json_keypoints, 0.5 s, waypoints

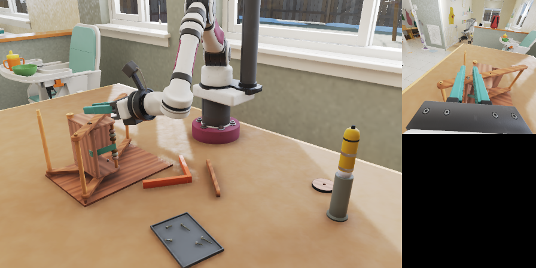R 476 28 987, 25 -94 -22, -97 -26 -1, 17. Camera 865 758 1261, -66 -64 -40, -69 72 0
{"arm": {"points": [445.7, 141.1, 1013.1, 494.2, 32.8, 987.1, 458.3, 23.2, 986.9]}}

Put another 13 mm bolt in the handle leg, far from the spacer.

{"arm": {"points": [445.7, 146.8, 1026.7, 488.7, 41.5, 984.2, 453.5, 31.3, 989.8]}}
